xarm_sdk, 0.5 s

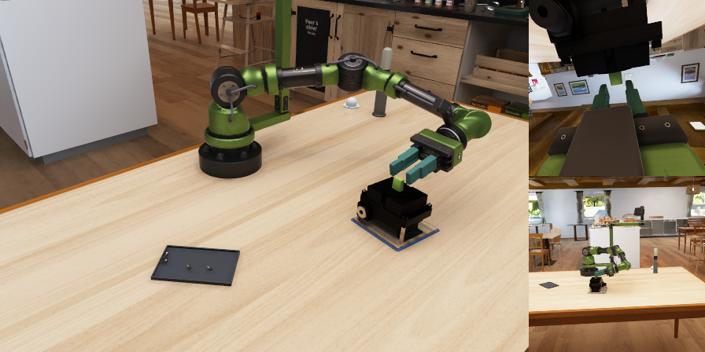R 463 89 129, -13 -96 -26, 99 -13 -1, 32. Camera 875 -647 553, -66 58 -48, 66 75 0
arm.set_servo_cartesian([463.0, 88.7, 129.4, -177.4, 74.8, 84.8])
arm.set_gripper_position(288)

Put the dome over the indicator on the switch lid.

arm.set_servo_cartesian([428.9, 119.9, 146.3, -149.7, 63.2, 114.2])
